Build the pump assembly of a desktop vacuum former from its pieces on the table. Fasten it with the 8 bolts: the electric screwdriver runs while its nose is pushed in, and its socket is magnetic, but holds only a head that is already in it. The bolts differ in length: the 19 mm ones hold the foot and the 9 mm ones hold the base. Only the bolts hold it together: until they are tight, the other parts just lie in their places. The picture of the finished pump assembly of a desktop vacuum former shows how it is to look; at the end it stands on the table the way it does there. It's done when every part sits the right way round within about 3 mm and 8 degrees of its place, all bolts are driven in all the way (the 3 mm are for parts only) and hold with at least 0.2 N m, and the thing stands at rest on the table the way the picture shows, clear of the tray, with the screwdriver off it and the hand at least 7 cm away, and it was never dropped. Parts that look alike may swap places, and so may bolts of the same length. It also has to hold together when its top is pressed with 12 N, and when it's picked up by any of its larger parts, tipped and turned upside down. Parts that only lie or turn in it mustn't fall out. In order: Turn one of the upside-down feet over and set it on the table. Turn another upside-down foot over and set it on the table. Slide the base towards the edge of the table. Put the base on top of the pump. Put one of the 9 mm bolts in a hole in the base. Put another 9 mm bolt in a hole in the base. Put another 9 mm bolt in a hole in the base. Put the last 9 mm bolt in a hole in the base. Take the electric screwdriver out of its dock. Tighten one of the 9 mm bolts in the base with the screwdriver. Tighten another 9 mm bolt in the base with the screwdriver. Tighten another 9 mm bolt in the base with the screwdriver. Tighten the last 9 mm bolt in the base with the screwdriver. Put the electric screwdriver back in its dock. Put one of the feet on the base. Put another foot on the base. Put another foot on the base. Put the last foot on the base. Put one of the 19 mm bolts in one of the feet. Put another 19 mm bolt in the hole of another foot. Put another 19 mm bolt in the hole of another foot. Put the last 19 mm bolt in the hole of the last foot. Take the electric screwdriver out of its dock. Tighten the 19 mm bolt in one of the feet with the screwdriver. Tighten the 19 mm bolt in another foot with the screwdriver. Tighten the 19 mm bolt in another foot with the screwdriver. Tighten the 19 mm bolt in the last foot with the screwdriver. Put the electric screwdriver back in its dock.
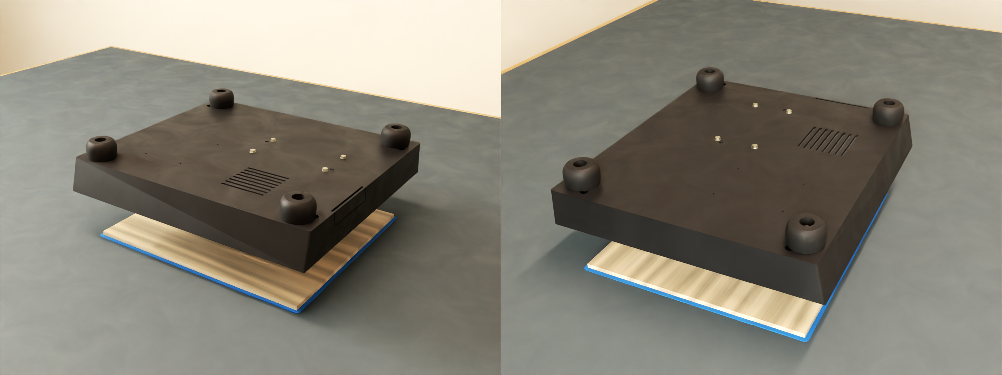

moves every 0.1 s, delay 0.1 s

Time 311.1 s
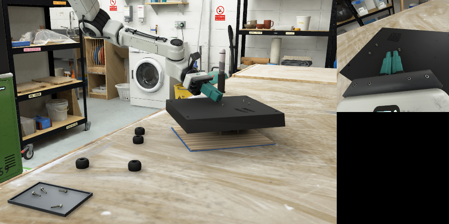C515 R541561533563539432427500432006e428500586

R501502500500500500500
R501501502
hold
R500500502
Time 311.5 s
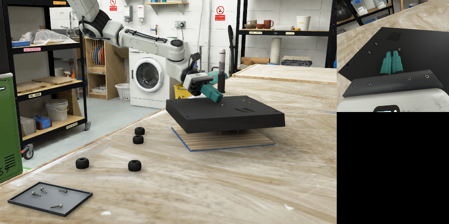C515 R541561533562539432426500432006e428501585

R499500501
hold
R500500500
hold
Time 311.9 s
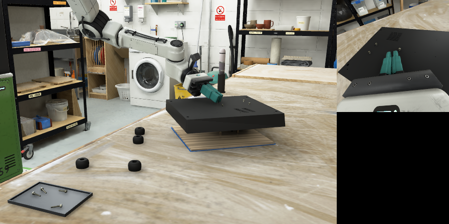C515 R541561533562539432427500432006e428501585

R501500500
R501500501
hold
hold
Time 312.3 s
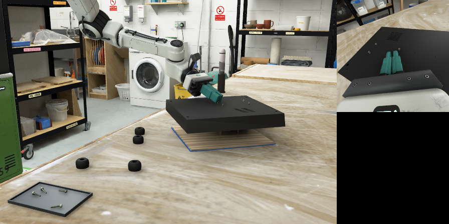C515 R541562533562539432426500432006e428501585

R500500501
hold
hold
hold
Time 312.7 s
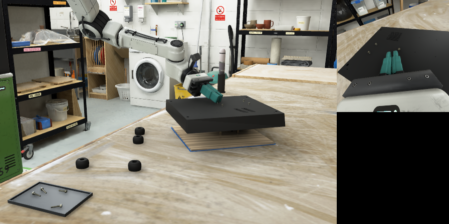C515 R541562533562539432426500432006e428501585

hold
hold
hold
hold
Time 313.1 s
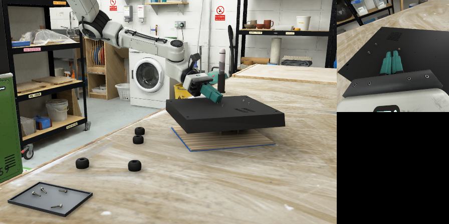C515 R541562533562539432426500432006e428501585

R500499501500500500514
R500499501500500500510
hold
hold
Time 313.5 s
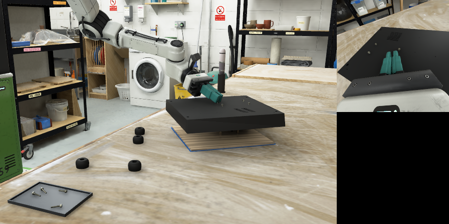C515 R541562533562539432426500432006e428501585

hold
hold
hold
hold
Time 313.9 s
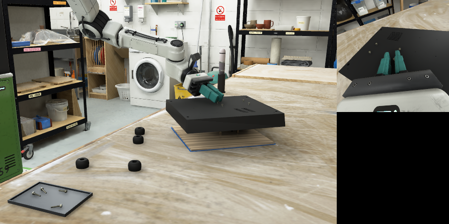C515 R541561533562539432426500432016e428501586

hold
hold
hold
hold
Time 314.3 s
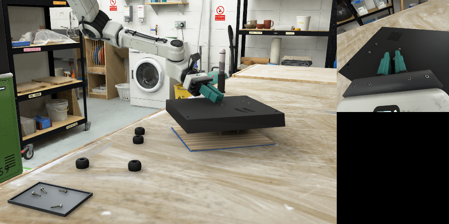C515 R541561533562539432426500432016e428501586

hold
hold
hold
hold
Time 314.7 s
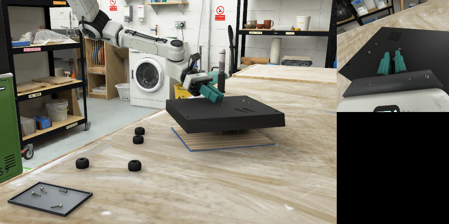C515 R541561533562539432426500432016e428501585

R500500500
hold
hold
hold
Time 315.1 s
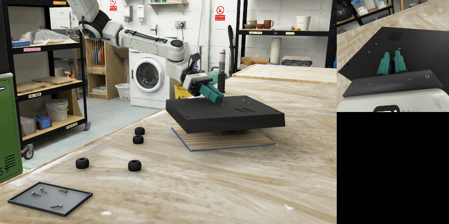C515 R541562533562539432426500432016e428501585

hold
hold
hold
hold
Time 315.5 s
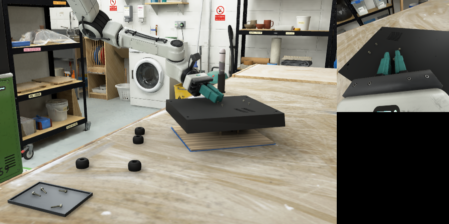C515 R541562533562539432426500432016e428501585

hold
hold
hold
hold
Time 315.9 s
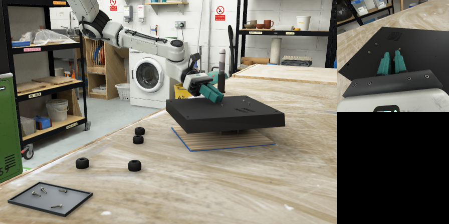C515 R541562533562539432426500432016e428501585

hold
hold
hold
hold
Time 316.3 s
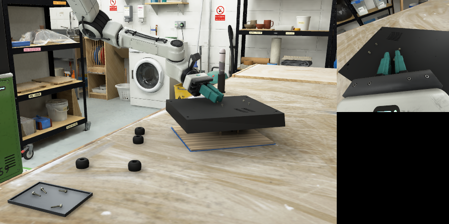C515 R541562533562539432426500432016e428501585

hold
hold
hold
hold
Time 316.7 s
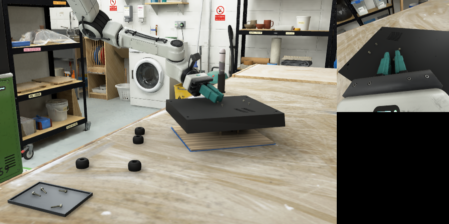C515 R541562533562539432426500432016e428501585

hold
hold
hold
hold
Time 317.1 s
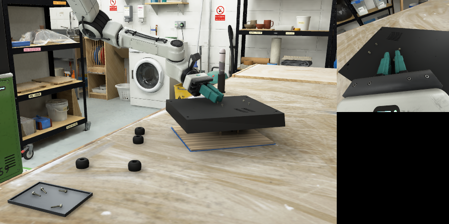C515 R541562533562539432426500432016e428501585

hold
hold
hold
hold
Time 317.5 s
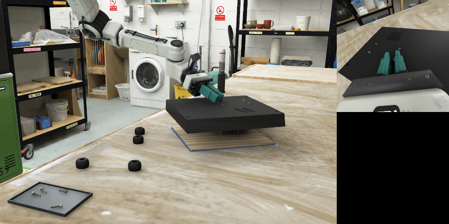C515 R541562533562539432426500432016e428501585

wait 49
R499498500500500500532
R499494501
R498492502
R497492503
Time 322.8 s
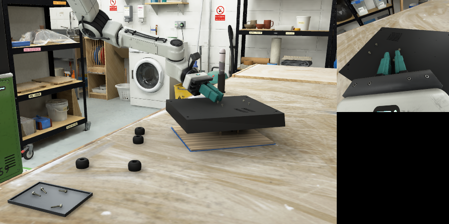C515 R541560533562539432426500432016e428500586

R498494502
R499496501
hold
hold
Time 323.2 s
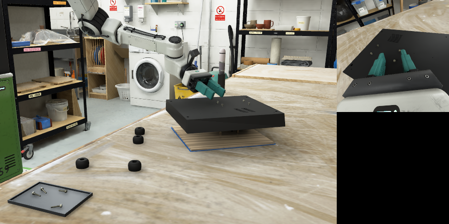C515 R540558534562539432426500432048e427498588

R500500500
hold
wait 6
B500504500
B501509500
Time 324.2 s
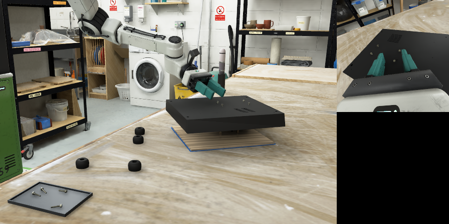C515 R540558534562539432426500432048e427498588

B501515500
B501521500
B501527500
B501533500
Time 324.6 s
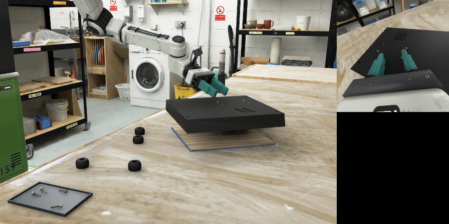C515 R545558542562539432426500432048e432498596

B502537500
B502541501
B502545501
B502549500
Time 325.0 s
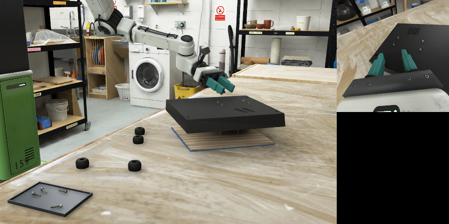C515 R554558558562539432427500432048e441498612

B502551500
B502553500
B502554500
B502554500
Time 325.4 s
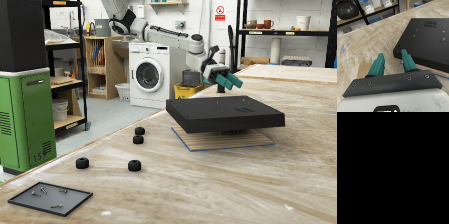C515 R566558579562539432427500432048e453498632

B503553501
B503552501
B502550500
B502547500
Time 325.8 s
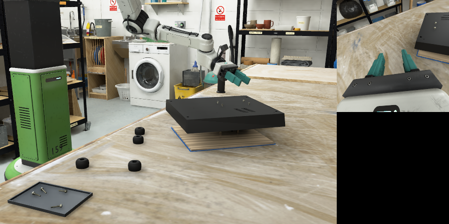C515 R576558596562539432427500432048e461498647

B502544500
B502541500
B501536500
B501530500
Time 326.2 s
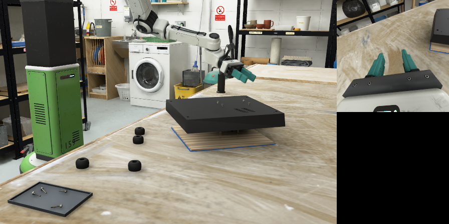C515 R586558613563539432427500432048e471498665

B501525500
B501520500
B501514501
B500507501
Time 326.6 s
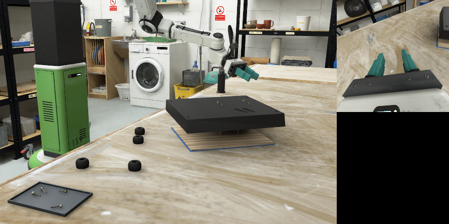C515 R591558622563539432427500432048e477498676

hold
hold
hold
hold
hold
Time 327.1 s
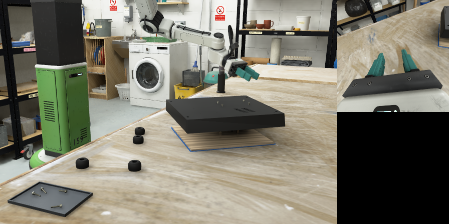C515 R591558623563539432427500432048e478498676

hold
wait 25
R499498501501501500500
R497494505502503501500
R493489512502505502500
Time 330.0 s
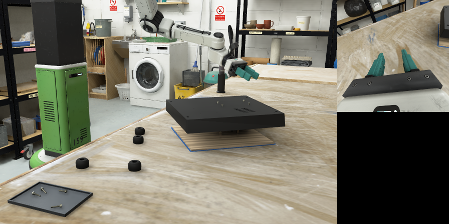C515 R590557624561540432426500433048e478497677

R486484522502508502500
R481482531503511502500
R479481538503513502500
R478481541503514502500
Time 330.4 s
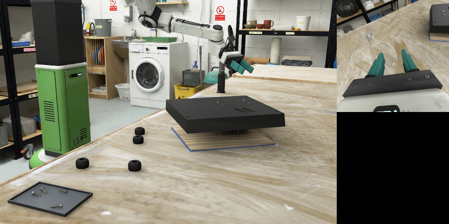C515 R583550636550545426417500444048e475490683

R479481542503515502500
R481482543504515502500
R483482544505515503500
R485482545507514503500
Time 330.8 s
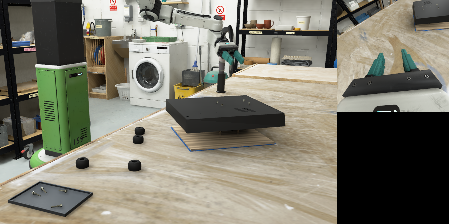C515 R575543654532551420407500463048e477482687

R489482545509514503500
R491482544510514503500
R494482542512515503500
R495483540514514503500
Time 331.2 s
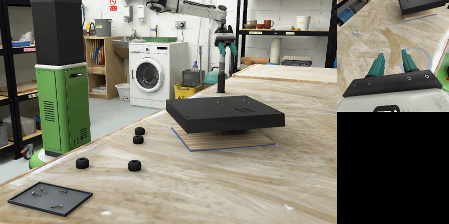C515 R571536670517561423402500479048e483473690

R497483537516514502500
R497484536518514501500
R497486533520514500500
R497488531521513500500
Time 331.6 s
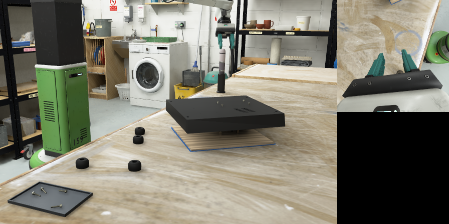C515 R570529687499580441400501502048e493458693

R498491528522512499500
R499495526523512497500
R498499524524512496500
R498503522524511495500
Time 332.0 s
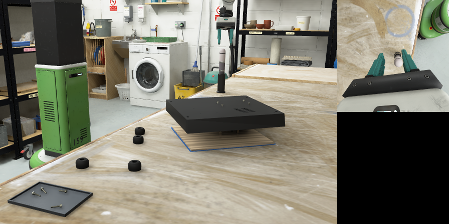C515 R569526699494595471402500520048e492448694

R498506518522509494500
R498508514519506495500
R499509508513503496500
R500508503507501498500
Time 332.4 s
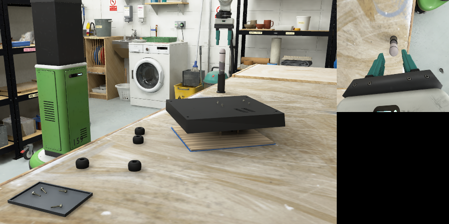C515 R568530705499600498404500529048e487445696

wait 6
R500500500
hold
hold
hold
R499504500
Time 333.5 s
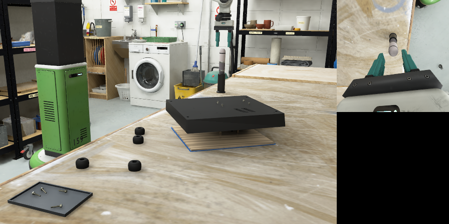C515 R568531705500600500404500529048e487446696

R498511500
R498523500
R499533500501500499500
R500539499
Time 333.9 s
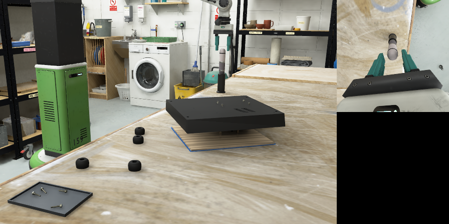C515 R568540705500600500404500529048e488451695

R501537500
R501529500
R500519500
R499510500
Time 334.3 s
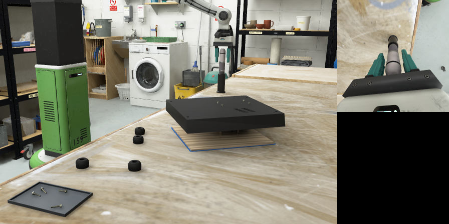C515 R568552705500600500404500529048e490458693

hold
hold
R500499500500501500460
R500499500500500500460
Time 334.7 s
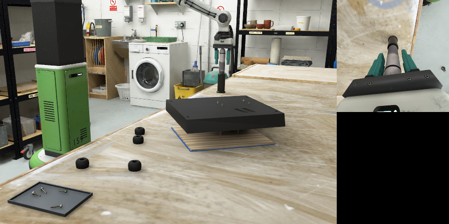C515 R568553705500600501405500530048e490459693

R500499500500500500460
hold
R500500500500500500460
R500500500500500500464
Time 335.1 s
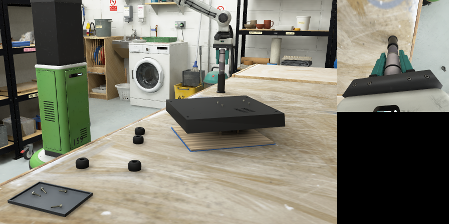C515 R568553705500600501404500530032e490459693

hold
hold
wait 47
Re495512498
Re491525496
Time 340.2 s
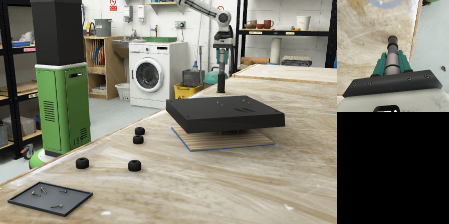C515 R568553705500600501405500530031e490459693

Re489531494
Re490532492
Re492532490
Re494532489
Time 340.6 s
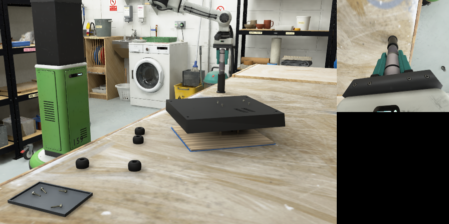C515 R568553705500600501405500530031e486473690

R500500500e496530488
hold
hold
hold
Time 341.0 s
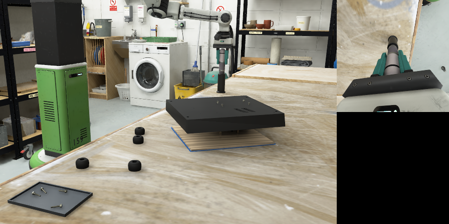C515 R568553705500600500404500530031e485481687

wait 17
R500494500
R500486499
R499471500e496491505
R499457500
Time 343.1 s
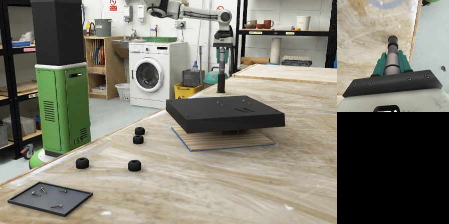C515 R568550705500600501404500530031e484479688

R500448500
R500446499
R499458486499500500500
R497474470498500501500
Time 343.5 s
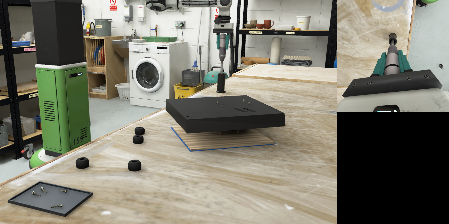C515 R568529704500600501404500529031e482470692

R496488456498502501500e496506499
R496495449498504501500
R496500444499508501500
R497500443499511501500
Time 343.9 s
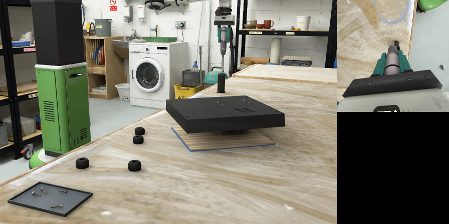C515 R566525688500600499405500532031e481472691

R498500443499513500500e508509495
R499500443498515500500
R500499442499516500500e518493499
R500498443499517501500
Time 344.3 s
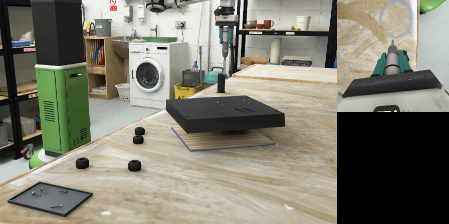C515 R565525664499600498413500549031e484475690

R500498443499517501500
R500498442500517500500
R500497442500518500500
R500497443500518500500
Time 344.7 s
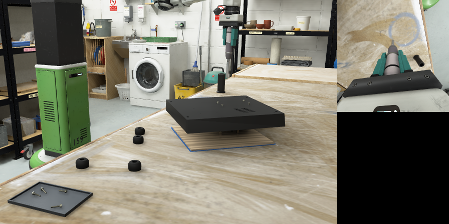C515 R566525640498600498427500569031e495472688

R500497444500518500500
R500497444500518499500
R500497443500518499500e537503476
R499497443500518499500
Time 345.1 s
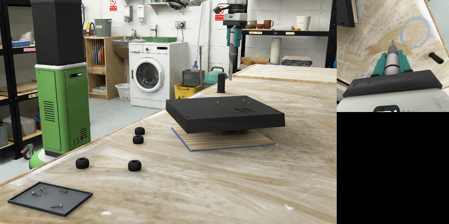C515 R566524613498600499451500587031e514472678

R499497443500518500500
R499497443500518499500
R500496442499518499500e537500462
R499495442499518499500
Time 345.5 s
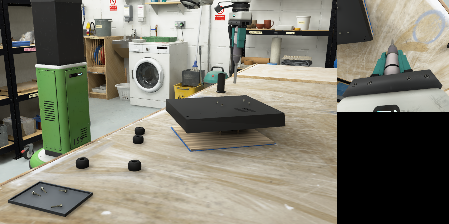C515 R566523589499600500476499597031e531471664

R499495442500518499500
R499495442500518499500
R501495443500518499500e529497452
R502496444499518498500
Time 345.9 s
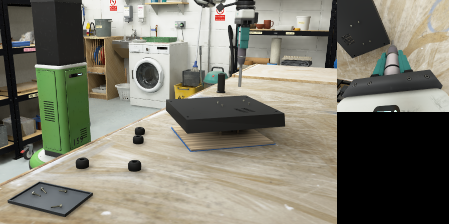C515 R566521564499600500502500600031e545469644

R501496446499517498500
R501495450499516499500
R500498463500512499500
R500502479500506499500
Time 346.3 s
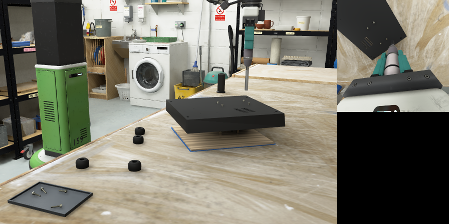C515 R566520542501600500526500597031e553466626

R500503491
R500501497499501500500
hold
hold
